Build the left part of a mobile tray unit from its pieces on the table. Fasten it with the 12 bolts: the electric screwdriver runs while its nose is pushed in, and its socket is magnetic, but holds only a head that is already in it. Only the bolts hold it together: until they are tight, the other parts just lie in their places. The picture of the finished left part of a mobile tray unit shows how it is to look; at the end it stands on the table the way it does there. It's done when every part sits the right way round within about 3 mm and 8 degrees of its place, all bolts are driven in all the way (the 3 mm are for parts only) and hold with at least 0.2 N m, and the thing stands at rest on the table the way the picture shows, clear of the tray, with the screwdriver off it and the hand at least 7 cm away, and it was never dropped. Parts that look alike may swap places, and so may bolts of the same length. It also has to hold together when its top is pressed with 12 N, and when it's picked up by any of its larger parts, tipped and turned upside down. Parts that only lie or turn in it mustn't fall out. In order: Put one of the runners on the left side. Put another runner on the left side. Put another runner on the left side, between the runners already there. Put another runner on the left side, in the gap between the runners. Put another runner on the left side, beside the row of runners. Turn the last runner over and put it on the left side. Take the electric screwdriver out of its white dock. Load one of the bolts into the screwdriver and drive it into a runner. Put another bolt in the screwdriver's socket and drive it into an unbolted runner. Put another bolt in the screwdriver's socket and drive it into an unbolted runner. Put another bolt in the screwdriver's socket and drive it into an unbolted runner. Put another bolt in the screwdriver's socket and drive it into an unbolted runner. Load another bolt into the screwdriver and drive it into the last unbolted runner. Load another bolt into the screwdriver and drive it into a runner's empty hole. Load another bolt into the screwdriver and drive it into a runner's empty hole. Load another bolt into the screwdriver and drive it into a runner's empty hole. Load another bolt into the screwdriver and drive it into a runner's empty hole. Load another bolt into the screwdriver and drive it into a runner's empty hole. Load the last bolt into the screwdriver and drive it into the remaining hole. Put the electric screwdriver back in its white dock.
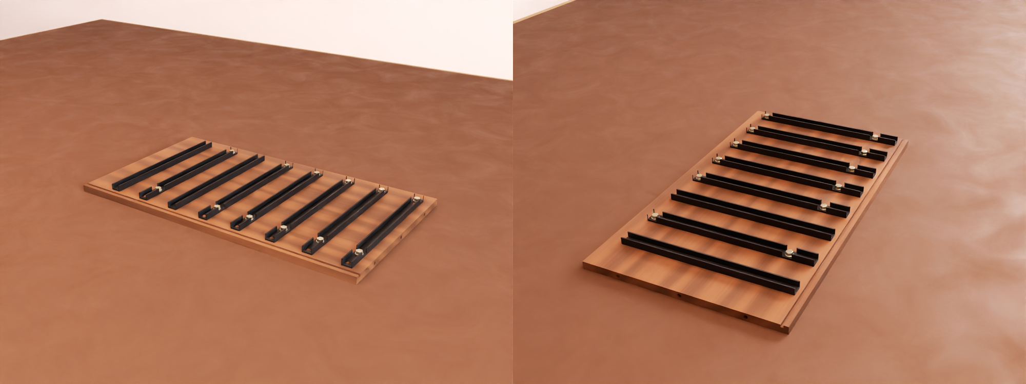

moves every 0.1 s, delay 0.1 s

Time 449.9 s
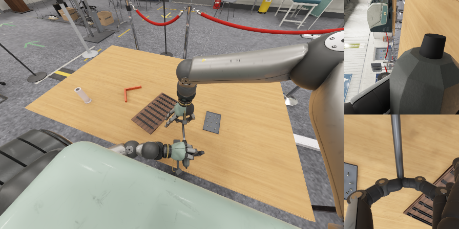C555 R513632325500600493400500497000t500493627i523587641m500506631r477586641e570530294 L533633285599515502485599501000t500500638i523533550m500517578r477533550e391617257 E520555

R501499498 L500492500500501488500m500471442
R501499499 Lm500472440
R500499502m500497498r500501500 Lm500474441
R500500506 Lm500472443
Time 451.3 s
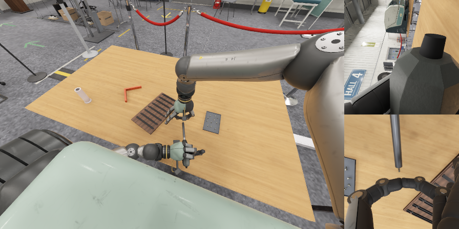C555 R513632329500600493400500497000t500493628i523587641m500505630r477587641e568530294 L533630285600500501500600501000t500500638i523533550m500517578r477533550e392618254 E520555

Lm500474441
Lm500472443
Lm500472440
Lm500471442
hold
Lm500473443
Lm500470442
Lm500471442
Lm500472440
Lm500474441
Lm500472443
Lm500472440
Lm500471443
Lm500472443
hold
Lm500470442
Lm500471442
Lm500472443
Lm500474441
Lm500471442
Lm500472440
Lm500474441
Lm500472443
Lm500472440
Lm500471442
hold
Lm500473443
Lm500470442
Lm500471442
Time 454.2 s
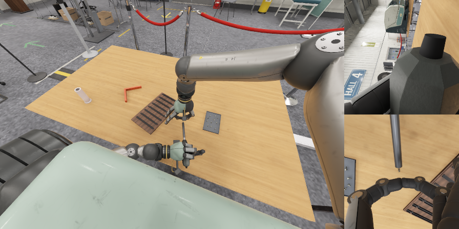C555 R513632329500600493400500497000t500493628i523587641m500505630r477587641e568530294 L533630285600500501500600501000t500500638i523533550m500517578r477533550e392618254 E520555

Lm500472440
Lm500474441
Lm500472443
Lm500472440
Lm500471443
Lm500472443
hold
Lm500470442
Lm500471442
Lm500472443
Lm500474441
Lm500471442
Lm500472440
Lm500474441
Lm500472443
Lm500472440
Lm500471442
hold
Lm500473443
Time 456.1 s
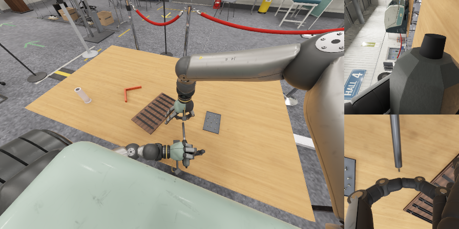C555 R513632329500600493400500497000t500493628i523587641m500505630r477587641e568530294 L533630285600500501500600501000t500500638i523533550m500517578r477533550e392618254 E520555

Lm500470442
Lm500471442
Lm500472440
Lm500474441
Lm500472443
Lm500472440
Lm500471443
Lm500472443
hold
Lm500470443
Lm500471442
Lm500472443
Lm500474441
hold
hold
Lm500471442
Lm500472440
Lm500474441
Lm500472443
Lm500472440
Lm500471442
hold
Lm500473443
Lm500470442
Lm500473440
Lm500472440
hold
Lm500474441
Lm500472443
Lm500472440
Lm500471443
hold
Lm500473443
Lm500474441
Lm500471442
Lm500473440
hold
Lm500471443
Lm500472443
hold
Lm500473440
Lm500471442
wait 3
Lm500474441
Lm500472443
hold
Lm500470442
Lm500471442
Lm500472440
Lm500474441
Lm500472443
hold
hold
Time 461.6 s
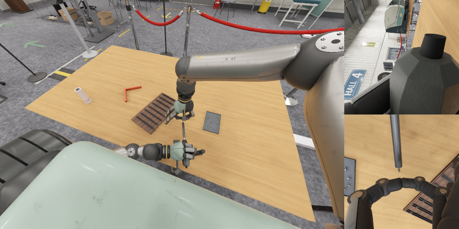C555 R513632329500600493400500497000t500493628i523587641m500505630r477587641e568530294 L533630285600500501500600501000t500500638i523533550m500517577r477533550e392618254 E520555

Lm500473440
Lm500471442
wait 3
Lm500474441
Lm500472443
hold
hold
Lm500472440
Lm500471442
Lm500473440
hold
Lm500471443
Lm500472443
hold
Lm500470442
Lm500473440
Lm500471442
Lm500473440
hold
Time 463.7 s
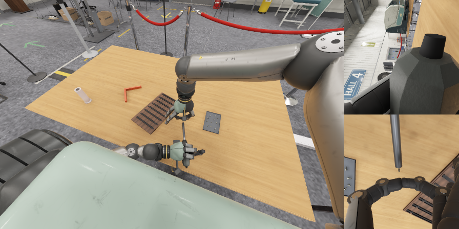C555 R513632329500600493400500497000t500493628i523587641m500505630r477587641e568530294 L533630285600500501500600501000t500500638i523533550m500517577r477533550e392618254 E520555

Lm500471443
Lm500472443
hold
Lm500470442
Lm500473440
Lm500471442
Lm500473440
hold
Lm500471443
R501499504 Lm500472443
R502499510500501500500
R508500514500504500500t500499500i500503498m500499499r500503498 L499494500497499500500m500470442
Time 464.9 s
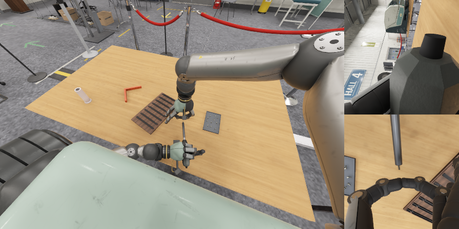C555 R513632331500600493400500497000t500493628i523587641m500505630r477587641e567530294 L533630285600500501500600501000t500500638i523533550m500517577r477533550e392618254 E520555

R516501517500508501500t500497501i500510493m500502500r500510493 L497487503493497498500m500473440
R528503516500514501500t500495501i500515489m500505500r500513491e515504498 L495479508487495496500m500471442
R539505512499519502500m500505500r500512491 L493471514481493494500m500473440
R548508507499522502500r500507494 L488464521475491492500
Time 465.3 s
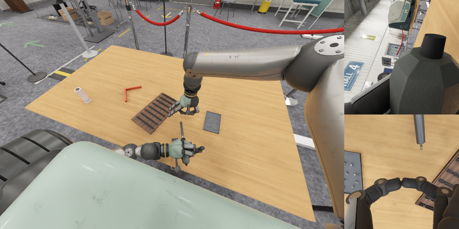C555 R521633338498600493401499513000t500490628i523598633m500508630r477598633e570531294 L531623288600495507506599486000t500500638i523533550m500517577r477533550e391617252 E520555

R553511502499524502500 L484461527472489490500m500471443
R553514499500525502500r500502498 L480463534470489490500m500472443
R552518498500525502500r500504496 L475465540469489489500
R547521498499523502500r500504496e534516487 L471470544469488489500m500470442
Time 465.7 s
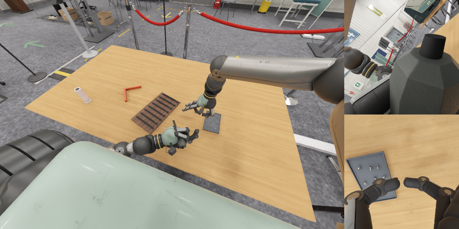C555 R544638340492599494412496548005t500488628i523602630m500511630r477600632e588536290 L523607302596488526525582448000t500500638i523533550m500517577r477533550e388615246 E520555

R539522499499519502500 L471477545470488490500
R530522499500514501500 L468484550470489490500m500471442
R521521499500510500500 L465491555469489489500m500472440
R511515500500505500500 L461498555469488489500m500471443
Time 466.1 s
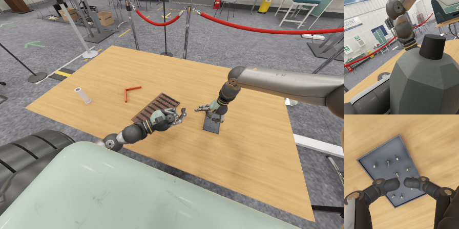C555 R559649340488599495428495569005t500488628i523602630m500511630r477600632e600544285 L509600324588489546546546424000t500500638i523533550m500517577r477533550e384611245 E520555

R504509499 L457504552469488490500m500474441e488490510
R500503499 L457512549469488490500m500472443e487488512
L457519550469488490500m500474441
L462524544473490491500
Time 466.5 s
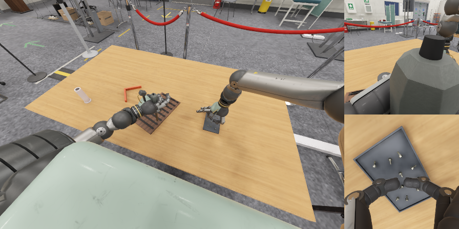C555 R561652340488599495430495571005t500488628i523602630m500511630r477600632e601547285 L491603347578501563563500422000t500500638i523533550m500517577r477533550e379606249 E520555

L468527536478491493500
L478525523484493495500m500471442
L487521512490496497500m500472440
L494514505m500471443
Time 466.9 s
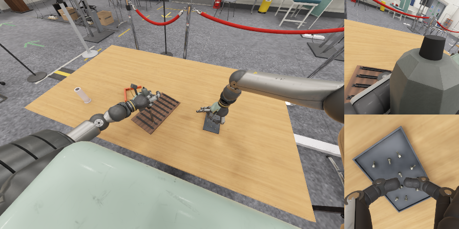C555 R561652340488599495429495571005t500488628i523602630m500511630r477600632e601547284 L478615361571512569569472434000t500500638i523533550m500517577r477533550e378604252 E520555

L498508500498499501500m500474441
Lm500472443
L501500498m500474441
Lm500472443
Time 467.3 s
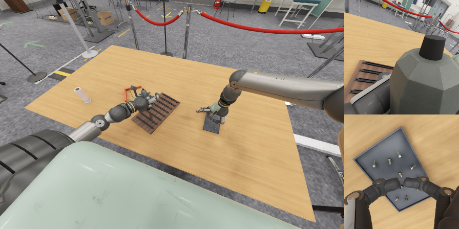C555 R561652340488599495429495571005t500488628i523602630m500511630r477600632e601547285 L477618362570514570570470435000t500500638i523533550m500517577r477533550e378605251 E520555

Lm500474441
Lm500472443
Lm500474441
Lm500472443
Lm500474441
Lm500472443
Lm500474441
Lm500472443
Lm500474441
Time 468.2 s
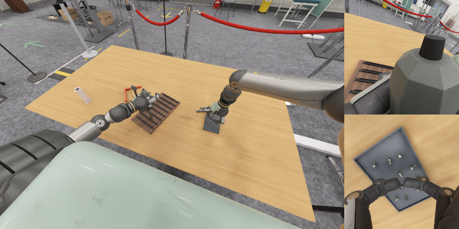C555 R561652340488599495429495571005t500488628i523602630m500511630r477600632e601547285 L477618362570514570570470435000t500500638i523533550m500517577r477533550e378605252 E520555

Lm500472443
Lm500474441
Lm500472443
Lm500474441
Lm500472443
Lm500474441
Lm500472443
Lm500474441
Lm500472443
Lm500474441
Lm500472443
Lm500474441
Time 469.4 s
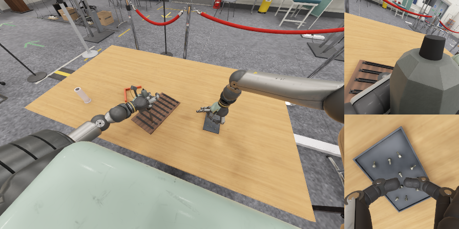C555 R561652340488599495429495571005t500488628i523602630m500511630r477600632e601547285 L477618362570514570570470435000t500500638i523533550m500517577r477533550e378605252 E520555

Lm500472443
Lm500474441
Lm500472443
Lm500474441
Lm500472443
Lm500474441
Lm500472443
Lm500474441
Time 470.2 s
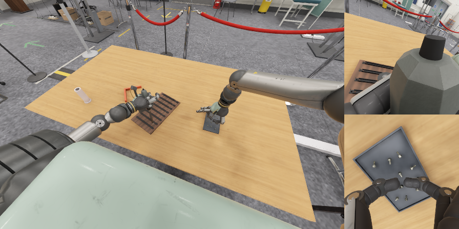C555 R561652340488599495429495571005t500488628i523602630m500511630r477600632e601547285 L477618362570514570570470435000t500500638i523533550m500517577r477533550e378605252 E520555

Lm500472443
Lm500474441
Lm500472443
Lm500474441
Lm500472443
Lm500474441
Lm500472443
Lm500474441
Lm500472443
Lm500474441
Lm500472443
Lm500474441
Lm500472443
Lm500474441
Lm500472443
Lm500474441
Lm500472443
Lm500474441
Lm500472443
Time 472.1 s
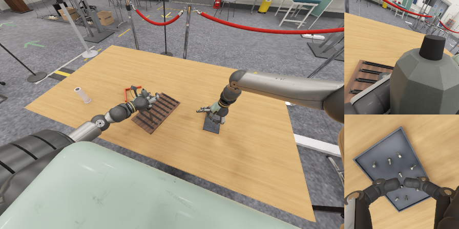C555 R561652340488599495429495571005t500488628i523602630m500511630r477600632e601547285 L477618362570514570570470435000t500500638i523533550m500517577r477533550e378605252 E520555

Lm500474441
Lm500472443
Lm500474441
Lm500472443
R500500499 Lm500474441
R500501499 Lm500472443
R500502499500499500500 Lm500474441
R501503499500498500500 Lm500472443
